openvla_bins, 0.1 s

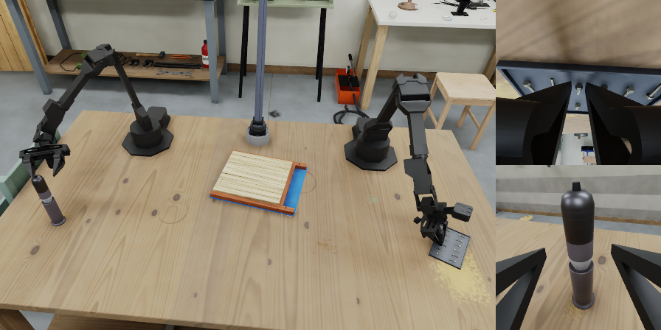R -664 34 1227, 24 81 -53, -97 17 -19, 60. L 621 246 1209, 43 84 33, 58 -53 62, 13. Camera 1005, 0 -75 -66

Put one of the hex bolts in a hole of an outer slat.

128 128 128 128 128 128 231 128 128 128 128 128 128 7
